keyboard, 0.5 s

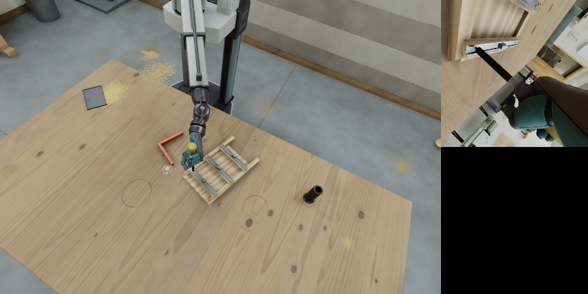R -93 799 418, -73 13 -67, 68 23 -69, 0, tips 36 64 102, 19 32 73, 5 29 74, -8 26 68, -20 28 67. Base. Camera 943, 6 84 54, 100 -7 0

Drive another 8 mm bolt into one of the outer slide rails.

> ring -1 -1 0
